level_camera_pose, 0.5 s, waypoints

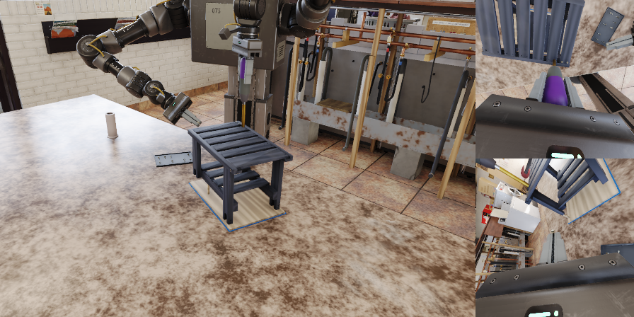R -135 466 1240, 80 39 -46, -59 66 -47, 2. L 29 265 1101, -3 100 -2, -42 0 91, 33. Base. Camera 624, 1 44 90, 100 -3 0
R466617560580539454441566453002 L507566525497600498458500591033 B500500500

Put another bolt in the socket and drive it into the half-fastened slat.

R473610557586513450448512415000 L507568525497600499458500591000
